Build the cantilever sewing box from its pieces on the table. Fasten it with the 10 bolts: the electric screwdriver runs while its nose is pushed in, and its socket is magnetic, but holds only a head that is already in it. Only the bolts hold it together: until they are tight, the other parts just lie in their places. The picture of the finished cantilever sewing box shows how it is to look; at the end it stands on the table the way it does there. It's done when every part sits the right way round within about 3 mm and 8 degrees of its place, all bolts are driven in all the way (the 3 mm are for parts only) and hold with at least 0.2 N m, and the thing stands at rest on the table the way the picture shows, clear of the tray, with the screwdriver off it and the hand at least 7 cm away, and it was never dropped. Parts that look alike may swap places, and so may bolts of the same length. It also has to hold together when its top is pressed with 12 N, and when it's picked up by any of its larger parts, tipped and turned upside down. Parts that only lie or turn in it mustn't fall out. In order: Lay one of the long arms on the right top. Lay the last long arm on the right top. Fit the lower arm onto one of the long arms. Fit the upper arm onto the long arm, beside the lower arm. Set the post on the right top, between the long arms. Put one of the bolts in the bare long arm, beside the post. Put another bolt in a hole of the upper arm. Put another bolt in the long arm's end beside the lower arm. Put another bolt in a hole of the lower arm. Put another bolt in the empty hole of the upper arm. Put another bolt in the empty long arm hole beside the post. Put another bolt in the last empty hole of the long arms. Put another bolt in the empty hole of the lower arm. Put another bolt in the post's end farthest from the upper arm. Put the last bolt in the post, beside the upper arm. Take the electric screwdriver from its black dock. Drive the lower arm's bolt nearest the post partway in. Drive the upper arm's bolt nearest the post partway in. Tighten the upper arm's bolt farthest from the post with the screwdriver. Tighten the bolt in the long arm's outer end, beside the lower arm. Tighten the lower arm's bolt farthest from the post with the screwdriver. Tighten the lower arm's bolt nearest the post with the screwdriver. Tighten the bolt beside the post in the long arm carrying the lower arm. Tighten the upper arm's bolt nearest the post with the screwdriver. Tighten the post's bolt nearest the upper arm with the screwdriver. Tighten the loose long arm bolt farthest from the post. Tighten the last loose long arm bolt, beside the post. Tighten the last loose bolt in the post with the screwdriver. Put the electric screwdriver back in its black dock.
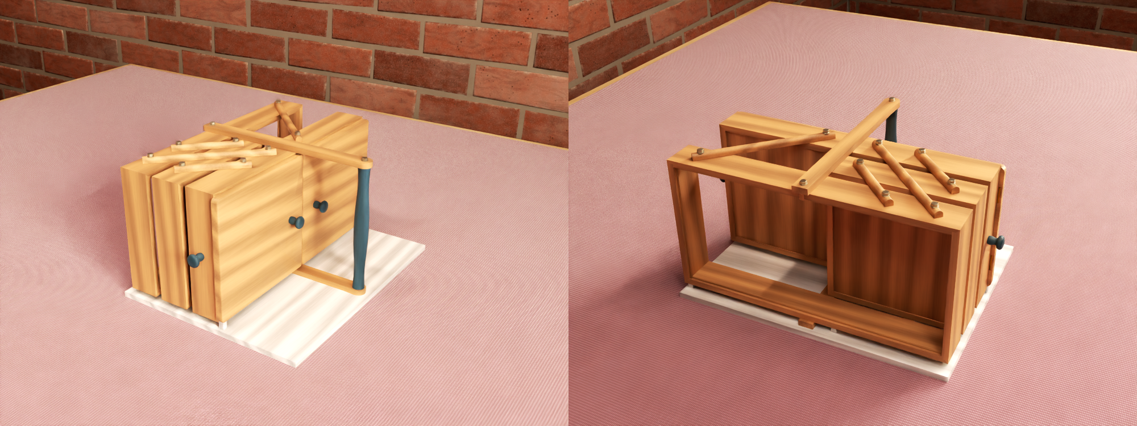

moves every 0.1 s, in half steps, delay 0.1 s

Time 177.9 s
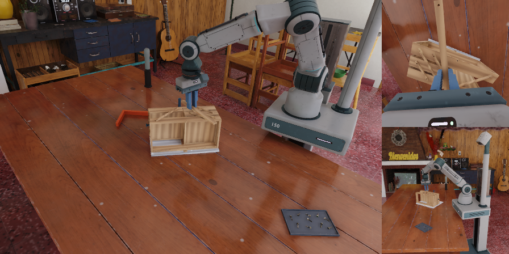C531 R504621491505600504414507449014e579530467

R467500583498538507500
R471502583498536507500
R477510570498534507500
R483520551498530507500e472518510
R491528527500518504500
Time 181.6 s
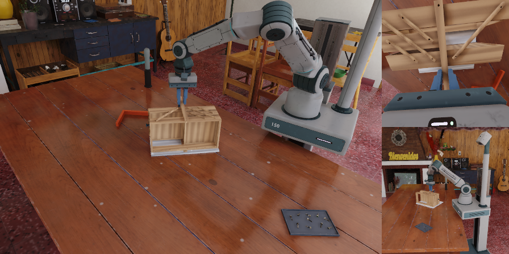C531 R496630512499600502401499485014e568536472

hold
R502500499499498498500
R500502500
hold
hold
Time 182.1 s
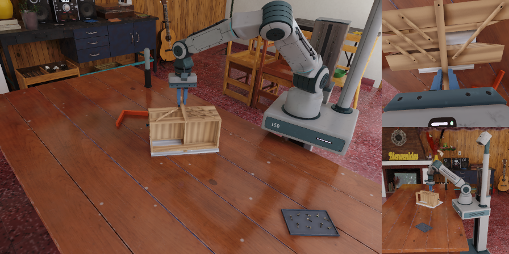C531 R496630512500600501401500484014e567536473

R500500500
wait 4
R498500501
R498502501
R500504500
R500504500
hold
hold
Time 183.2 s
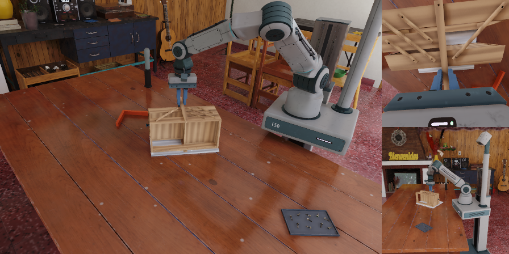C531 R496630512500600501401500484014e567537473

hold
hold
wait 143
R500500500500500500514
R500500500500500500509
hold
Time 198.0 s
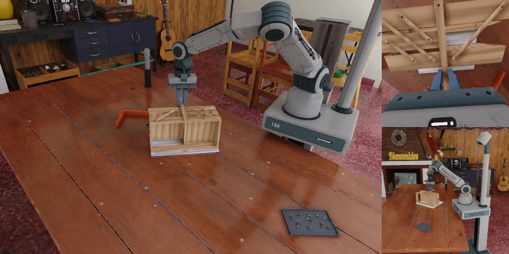C531 R496631512500600501401500485028e567537473

hold
R500498500
R500486500
R502472495500498500488
R519464476493494498500
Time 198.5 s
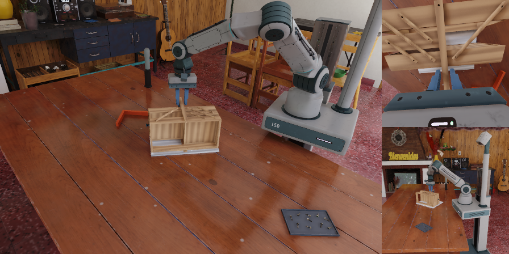C531 R496629513500600501401500484012e568535473

R539466451486490497500
R559480429482486496500
R572494411479486495500e559460491
R578502405479486495500
R576502406480484492500
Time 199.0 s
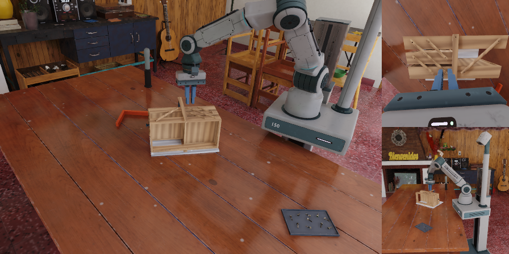C531 R509624497503599488403500475011e581525472

R575506408480484492500
R573510409480484492500
R572516407480486492500
R573522409479484491500e525490493
R574528411479484491500
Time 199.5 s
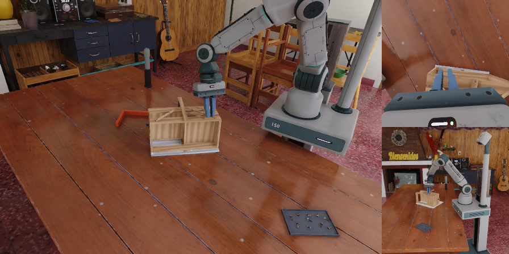C531 R527626473511595472408500462011e591519473

R575532415481484490500
R576534416481486490500
R574536417481486490500
R574538417481484488500
R574536417481484488500e498520471
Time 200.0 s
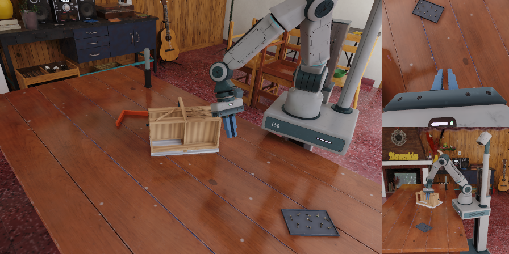C531 R546635451524588459414500450011e593520469

R572538418481486488500
R574540417483486489500
R572542418482484487500
R572540418482484487500
R569538417484486487500e492542456
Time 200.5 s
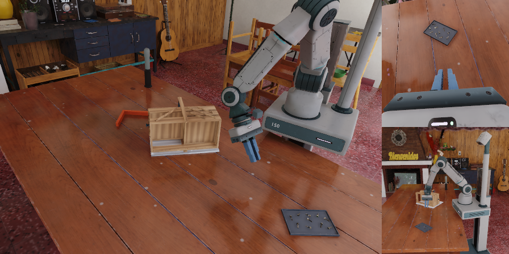C531 R565645430540578451422500438011e591528460

R569536417484486487500
R571536416484484485500
R569534417484484485500
R570532418486486486500e500552455
R568532424486488486500
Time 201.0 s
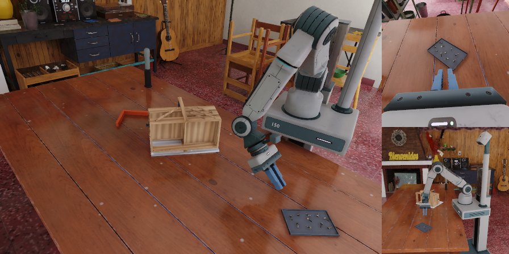C531 R583655409556565448431501428011e590540449

R552528444489490489500
R527524469
R508512488497498499500
R503506497
hold
